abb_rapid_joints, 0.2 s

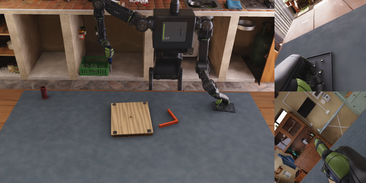R joints 7 120 -104 123 60 93 85, 179 -392 327, 50 86 0, 86 -50 0, 0, tips 65 95 80, 23 47 74, 5 45 74, -12 43 73, -29 45 71. L joints 6 2 -2 95 -39 -102 102, 394 334 -2, 12 8 -99, 26 -97 -4, 0, tips 18 -39 106, 19 -52 108, 6 -43 71, -10 -40 63, -22 -39 58. Torso joints 468. Base. Camera 1916 -252 1201, -82 0 -57, 0 100 1
T_ROB_R: MoveAbsJ [7.4,119.7,-104.1,122.5,59.9,93.0,84.8], vmax, fine, tool0;
T_ROB_R: g_MoveTo 0.0;
T_ROB_R: Set_thumb [64.7,95.4,79.9];
T_ROB_R: Set_index [22.5,46.6,73.5];
T_ROB_R: Set_middle [5.1,45.4,74.0];
T_ROB_R: Set_ring [-11.7,42.7,73.3];
T_ROB_R: Set_little [-28.9,44.7,70.9];
T_ROB_L: MoveAbsJ [5.6,1.9,-2.4,94.5,-38.5,-102.5,101.7], vmax, fine, tool0;
T_ROB_L: g_MoveTo 0.0;
T_ROB_L: Set_thumb [17.6,-38.9,105.5];
T_ROB_L: Set_index [19.2,-52.4,107.6];
T_ROB_L: Set_middle [6.3,-43.3,71.4];
T_ROB_L: Set_ring [-9.6,-40.2,63.4];
T_ROB_L: Set_little [-21.5,-39.1,57.5];
Set_torso [468.4];
Set_base [0.0,0.0,0.0];

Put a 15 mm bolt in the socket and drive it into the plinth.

T_ROB_R: MoveAbsJ [7.3,120.0,-104.0,122.7,59.9,92.8,84.7], vmax, fine, tool0;
T_ROB_R: Set_thumb [64.4,95.4,79.3];
T_ROB_R: Set_index [22.8,46.3,70.1];
T_ROB_R: Set_middle [5.1,45.5,69.9];
T_ROB_R: Set_ring [-11.8,42.4,69.8];
T_ROB_R: Set_little [-29.0,44.9,69.9];
T_ROB_L: MoveAbsJ [5.6,1.9,-2.4,94.4,-38.5,-102.4,101.8], vmax, fine, tool0;
T_ROB_L: Set_thumb [17.6,-39.3,105.9];
T_ROB_L: Set_index [19.6,-51.4,107.4];
T_ROB_L: Set_middle [6.3,-43.3,70.5];
T_ROB_L: Set_ring [-9.7,-41.2,62.5];
T_ROB_L: Set_little [-21.4,-39.2,57.5];
Set_base [-0.1,0.0,0.0];
